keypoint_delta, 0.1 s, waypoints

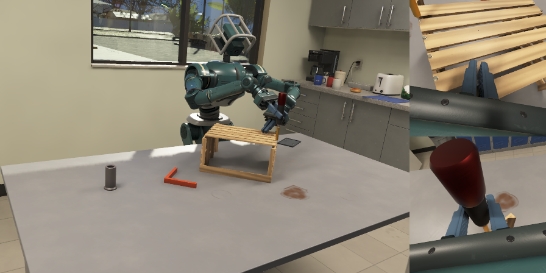R 349 309 1488, 64 50 -59, -69 4 -72, 29. L 317 419 1639, -57 56 -60, -72 1 70, 5. Base. Camera 589, 2 28 96, 100 -8 0

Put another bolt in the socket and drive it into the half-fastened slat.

R501503505479499477519496518 L500500499496502505503502498 B500500500
